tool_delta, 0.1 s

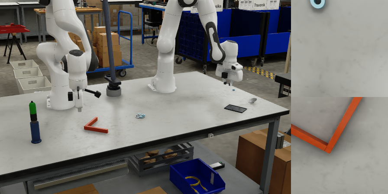R -323 618 1553, 0 100 0, 18 0 -98, 25. L 560 670 2149, 0 100 -1, 61 -1 -79, 32. Camera 749, 0 34 94, 100 -1 0

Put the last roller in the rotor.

R500500500500500500500 L552487501500501482500
